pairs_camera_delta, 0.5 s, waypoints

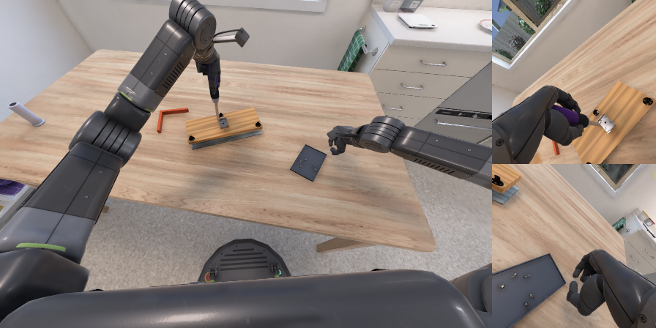R 322 -57 628, -1 53 85, 7 -84 53, 1, tips 17 36 106, 18 59 108, 7 44 74, -10 40 66, -21 39 60. L -106 -263 559, -6 57 82, 2 82 -57, 22, tips 15 -25 124, 24 -61 125, 6 -64 125, -10 -42 57, -22 -41 51. Base. Head -3 53. Camera 557, 0 -53 -85

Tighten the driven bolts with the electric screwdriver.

R: position x=+0 y=+0 z=+0 grip=+1 thumb thumb_x=+0 thumb_y=+0 thumb_z=+0 index index_x=+0 index_y=+0 index_z=+0 middle middle_x=+0 middle_y=+0 middle_z=+0 ring ring_x=+0 ring_y=+0 ring_z=+0 little little_x=+0 little_y=+0 little_z=+0 | L: position x=+2 y=-2 z=+1 grip=-15 thumb thumb_x=+1 thumb_y=-23 thumb_z=-8 index index_x=-2 index_y=+11 index_z=-4 middle middle_x=-1 middle_y=+11 middle_z=-4 ring ring_x=+0 ring_y=+0 ring_z=-1 little little_x=+0 little_y=+0 little_z=+0 | base forward=+0 left=+0 turn_left=+0.0
